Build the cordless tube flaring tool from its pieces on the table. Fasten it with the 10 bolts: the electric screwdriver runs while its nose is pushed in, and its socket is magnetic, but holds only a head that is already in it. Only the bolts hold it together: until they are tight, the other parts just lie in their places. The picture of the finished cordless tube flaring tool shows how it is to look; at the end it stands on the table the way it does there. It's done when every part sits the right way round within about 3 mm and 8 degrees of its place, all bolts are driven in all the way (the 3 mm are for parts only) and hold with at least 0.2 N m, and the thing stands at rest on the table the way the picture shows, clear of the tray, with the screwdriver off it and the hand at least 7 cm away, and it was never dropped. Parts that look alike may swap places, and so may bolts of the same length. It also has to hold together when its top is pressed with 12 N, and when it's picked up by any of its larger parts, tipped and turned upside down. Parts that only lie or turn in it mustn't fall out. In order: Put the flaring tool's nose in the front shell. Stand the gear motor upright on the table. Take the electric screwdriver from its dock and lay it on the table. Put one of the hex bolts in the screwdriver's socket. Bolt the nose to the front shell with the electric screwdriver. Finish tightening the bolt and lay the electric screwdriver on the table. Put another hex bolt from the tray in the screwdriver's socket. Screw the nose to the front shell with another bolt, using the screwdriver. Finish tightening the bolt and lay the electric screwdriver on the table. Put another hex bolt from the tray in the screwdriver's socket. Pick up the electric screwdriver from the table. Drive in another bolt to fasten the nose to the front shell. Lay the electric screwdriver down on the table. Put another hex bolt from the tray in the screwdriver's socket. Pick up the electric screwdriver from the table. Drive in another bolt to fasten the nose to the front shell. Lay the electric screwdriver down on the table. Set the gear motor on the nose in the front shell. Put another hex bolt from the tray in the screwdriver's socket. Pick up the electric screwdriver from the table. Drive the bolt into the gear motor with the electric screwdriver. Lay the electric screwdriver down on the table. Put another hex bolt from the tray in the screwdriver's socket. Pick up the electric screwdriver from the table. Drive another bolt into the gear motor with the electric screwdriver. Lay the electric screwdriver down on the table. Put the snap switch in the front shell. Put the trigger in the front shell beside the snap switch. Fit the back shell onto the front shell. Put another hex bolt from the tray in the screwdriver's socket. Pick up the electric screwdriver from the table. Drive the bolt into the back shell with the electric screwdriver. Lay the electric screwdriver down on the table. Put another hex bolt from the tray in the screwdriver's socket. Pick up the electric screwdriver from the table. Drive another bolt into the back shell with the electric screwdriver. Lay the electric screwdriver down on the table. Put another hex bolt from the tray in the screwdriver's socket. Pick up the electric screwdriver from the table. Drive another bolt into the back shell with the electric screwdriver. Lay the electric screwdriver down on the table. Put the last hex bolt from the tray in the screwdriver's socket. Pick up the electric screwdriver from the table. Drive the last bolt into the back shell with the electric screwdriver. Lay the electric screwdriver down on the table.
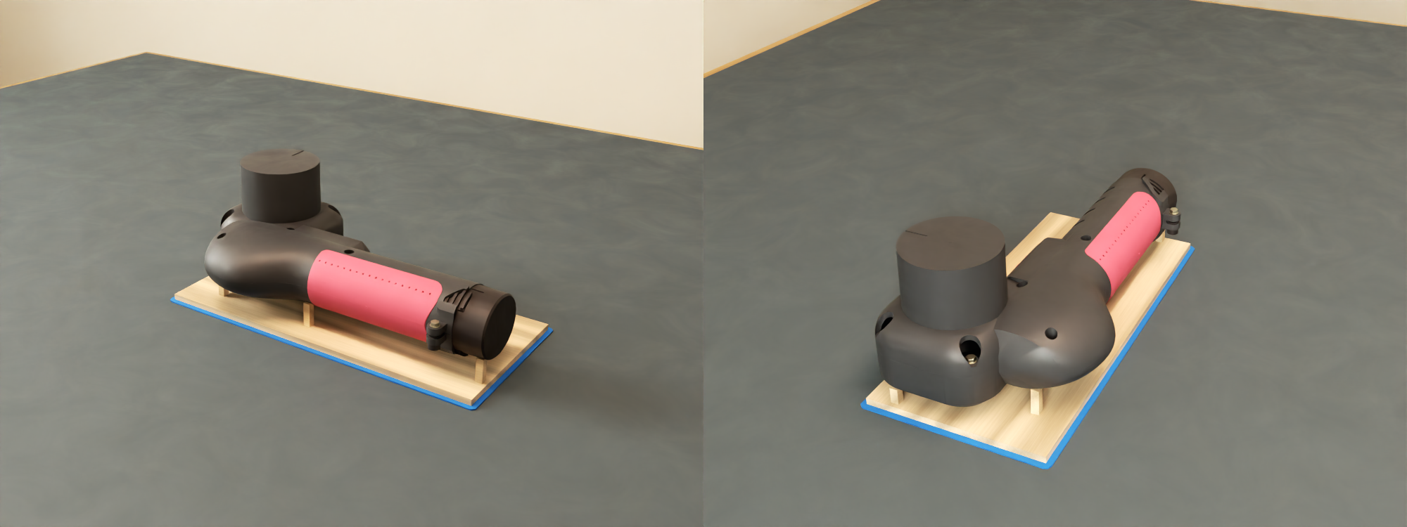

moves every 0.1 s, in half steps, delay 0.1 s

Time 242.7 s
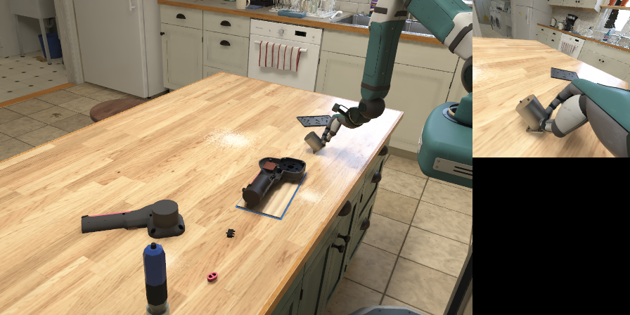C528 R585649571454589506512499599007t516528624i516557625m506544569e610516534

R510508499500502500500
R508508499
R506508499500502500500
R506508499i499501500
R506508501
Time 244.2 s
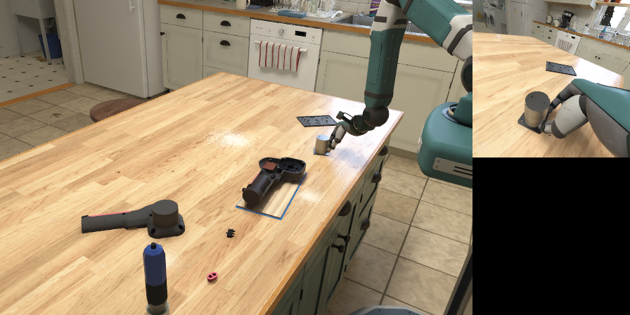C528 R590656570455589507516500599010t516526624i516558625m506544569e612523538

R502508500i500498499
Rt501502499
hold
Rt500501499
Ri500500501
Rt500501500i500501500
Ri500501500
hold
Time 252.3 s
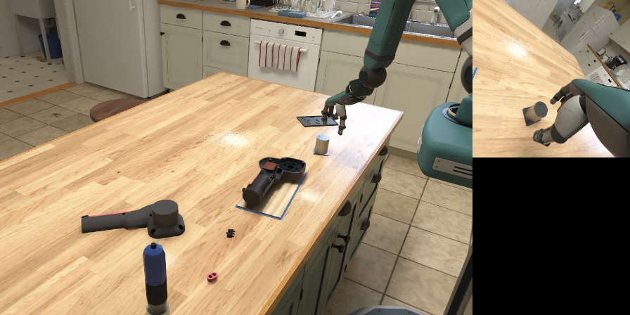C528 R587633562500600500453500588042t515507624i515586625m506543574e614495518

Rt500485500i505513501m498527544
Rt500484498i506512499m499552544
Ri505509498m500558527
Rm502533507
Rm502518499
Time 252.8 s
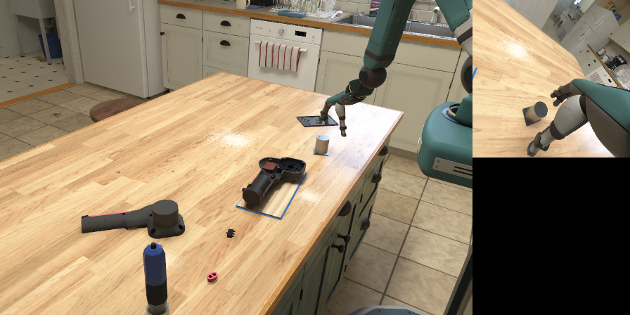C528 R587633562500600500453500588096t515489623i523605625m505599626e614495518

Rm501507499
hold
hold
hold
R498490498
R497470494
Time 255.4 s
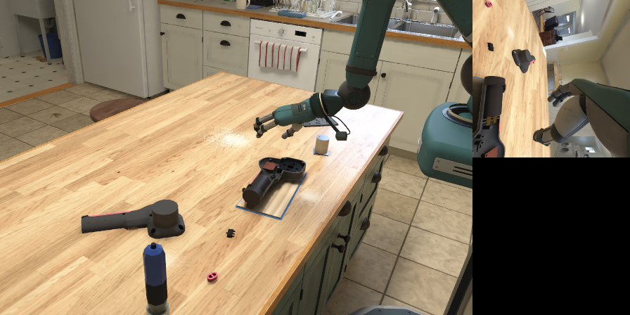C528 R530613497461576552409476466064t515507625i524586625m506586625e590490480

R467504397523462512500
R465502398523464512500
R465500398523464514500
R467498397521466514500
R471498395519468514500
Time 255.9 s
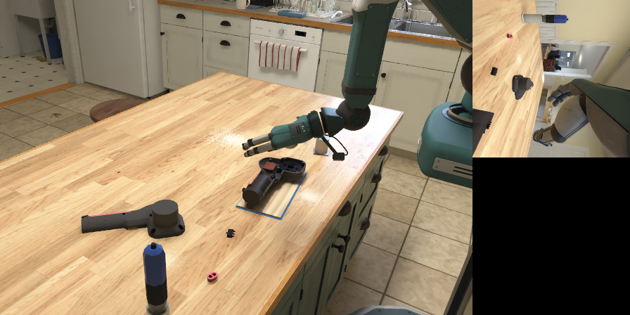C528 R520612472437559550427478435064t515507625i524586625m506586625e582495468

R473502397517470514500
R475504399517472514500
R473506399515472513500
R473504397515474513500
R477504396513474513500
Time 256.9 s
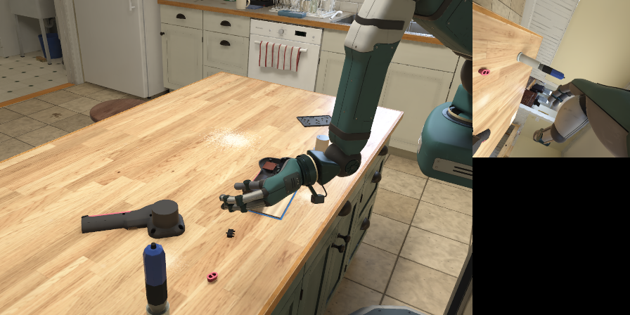C528 R505612421408529527469488406064t515507625i524586625m506586625e575509441

R479498402511482515500
R479500402511482515500
R477500404511484517500
R475500403509484517500
R473502401509486517500
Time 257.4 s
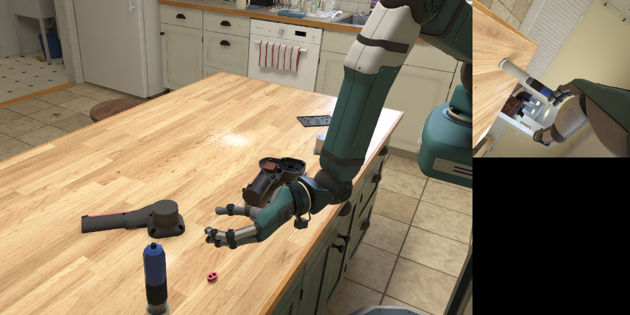C528 R497611393402511513486495401064t515507625i524586625m506586625e575518428

R475510401509486515500
R474522407507488515500
R477534424505492510500
R483546446503494506500
R491546467
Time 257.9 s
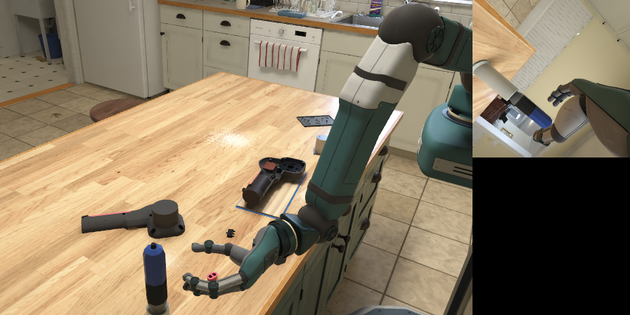C528 R490617372400500505495500400064t515507625i524586625m506586625e574533419

R498540480500498500500
R501528488
R503514494
hold
R502500500500500500500
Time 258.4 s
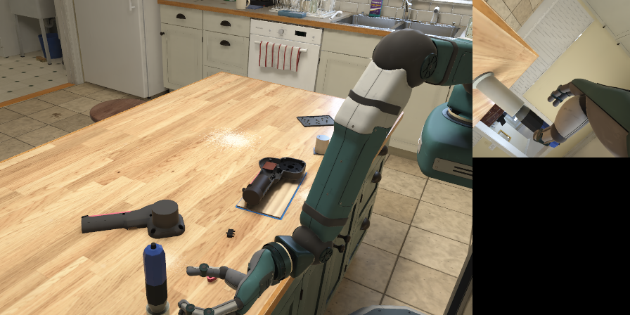C528 R489624370400500504496500400064t515507625i524586625m506586625e573539418

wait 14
R496500500
R486500501500502500500
R472500503
R455500504500504500500
R445498505500506500500
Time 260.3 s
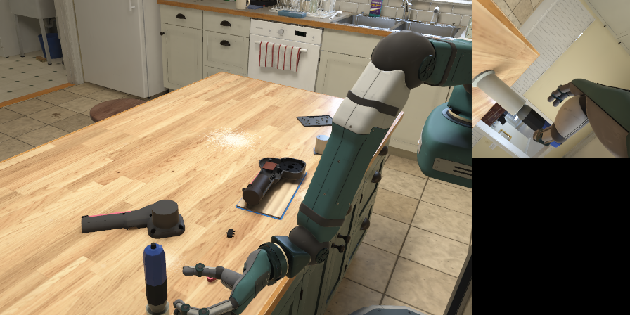C528 R485624370400500505495500400064t515507625i524586625m506586625e572542419

R451498504
R466498501500504500500
R480498500
R488498499
R494500499
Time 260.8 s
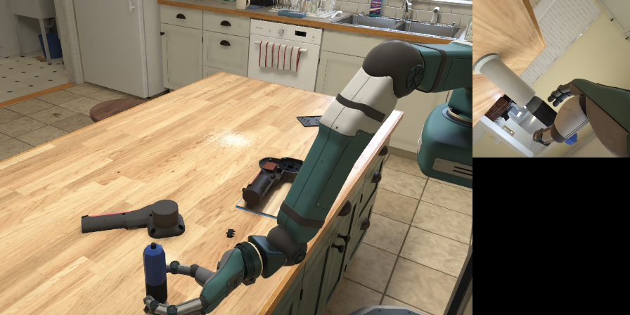C528 R476623371400499508492500400064t515507625i524586625m506586625e570545420

hold
hold
Rt500504500i500495500m500495500
hold
Rt500504500i500495500m500495500
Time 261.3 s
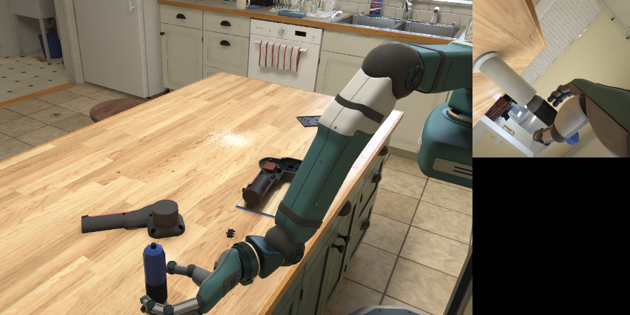C528 R475623371400499508492500400058t515510625i524583625m506583625e570545420

Rt500504500i500495500m500495500
Rt500504500i500495500m500495500
Rt500504500i500495500m500495500
Rt500504500i500495500m500495500
Rt500504500i500495500m500495500
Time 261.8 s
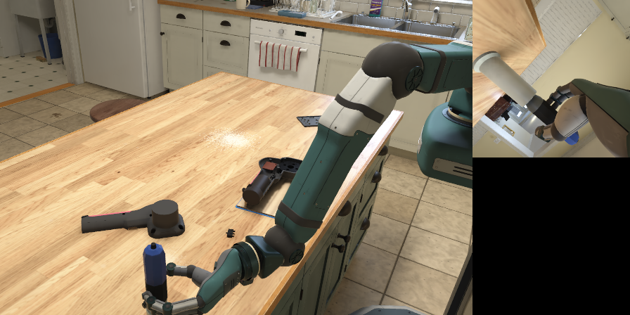C528 R475623371400499508492500400045t515515625i524576625m506576625e570545420

Rt500504500i500495500m500495500
Rt500505500i500495500m500495500
Rt500505500i500495500m500495500
Rt500505500i500495500m500495500
Rt500505500i500495500m500495500
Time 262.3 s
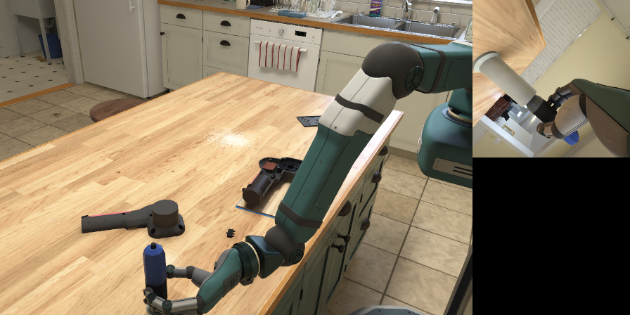C528 R475623371400499508492500400031t515522625i524568625m506568625e570545420

Rt500505500i500495500m500495500
Rt500502500i500499500m501500500
Rt501514496i499494498m500495497
Rt502526492i498489496m500490495
Rt503532489i498485495m499486494
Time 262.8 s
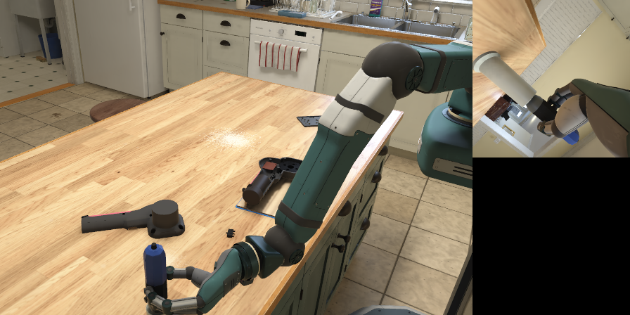C528 R475623371400499508492500400027t516524624i524566625m507566625e570545420

Rt503529490
Rt503529490i498484495m499485495
Rm499485494
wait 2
R500486502
R502468502
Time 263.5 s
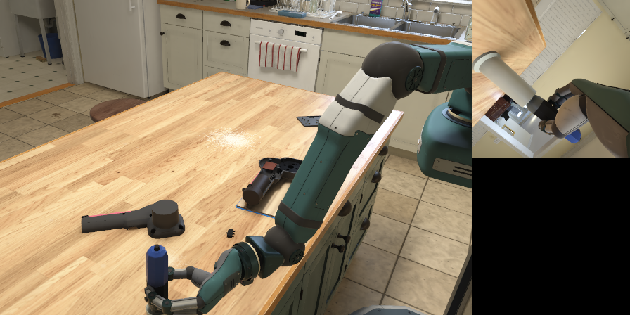C528 R475623370400499508492500400024t515526624i524565625m506565625e570545420

R502444502
R502428504
R500418502
R500418500
R500428498
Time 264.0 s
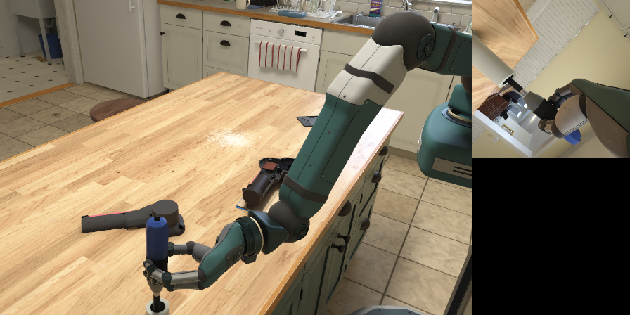C528 R476608371400499508492500400024t516527624i524565625m506565625e572533422

R500440500
R498456500
R498468500
R498480500
hold
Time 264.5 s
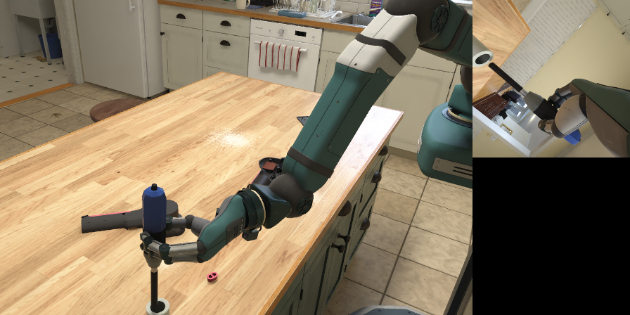C528 R475596370400499508492500400024t516527624i524565625m506565625e575522424

hold
Rt501528490
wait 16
Rt500528490
hold
hold
hold
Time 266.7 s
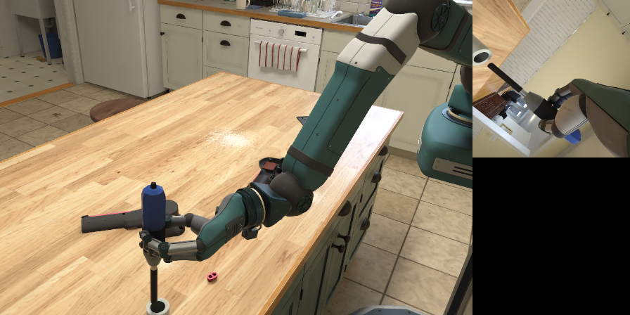C528 R475596370400499508492500400023t515527624i524565625m506566625e576522424

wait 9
Ri498483494
R502496502t502527491
R507482513
R512466525498502496500
R517466552496506482500
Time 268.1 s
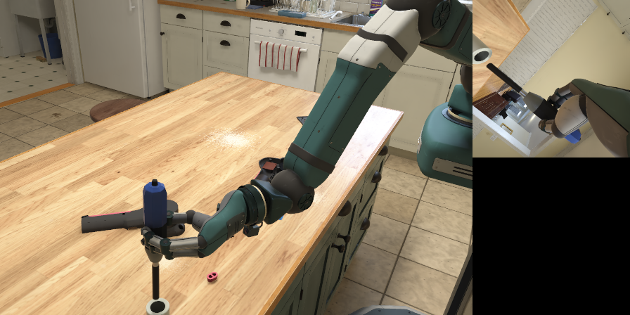C528 R476593372400500509491500400023t516527624i524565625m506565625e577518425

R521480578491510467500
R524498592488514459500
R528512595486518453500
R528520595486520451500
R527520597484524450500
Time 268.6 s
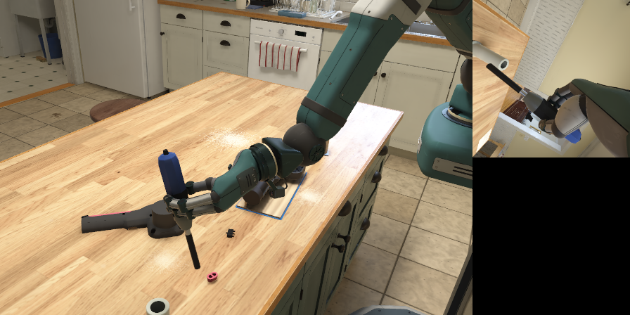C528 R483594394409536519478495403023t516527624i524565625m506565625e583502436

R528518595484526450500
R530516589484528452500
R533516585484530452500
R531518581484532454500
R526518571487528465500
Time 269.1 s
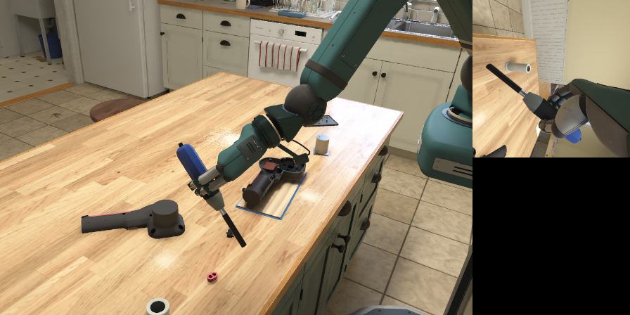C528 R493601416438573530452496412023t516527624i524565625m506565625e589492446

R521520558490522475500
R514520543495514486500
R509516531499508494500
R506510519500504498500
hold
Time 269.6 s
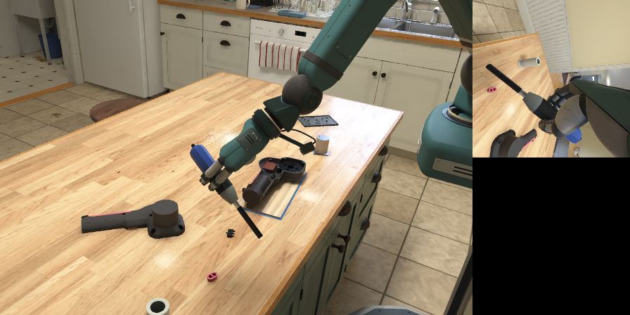C528 R497606426451581533442498419023t516527624i524565625m506565625e588492449

hold
R500498500
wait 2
B500500498
R499498506 B500500494
R499498516500502500500 B499500487
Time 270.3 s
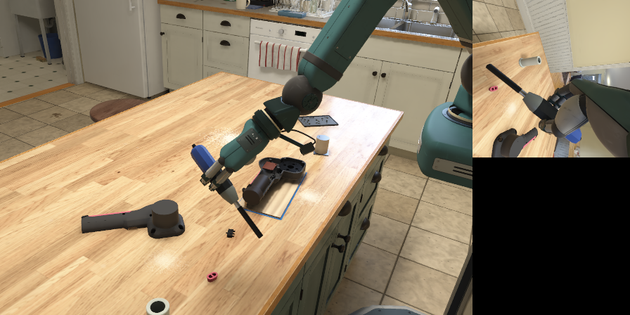C528 R496606428452581534441499419023t516527624i524565625m506565625e588492450

R496498526500506500500 B498500479
R495496532500506500500 B498500472
R495496536500508500500 B498500466
R497498536500508500500 B498500460
R499498536500506500500 B497500453
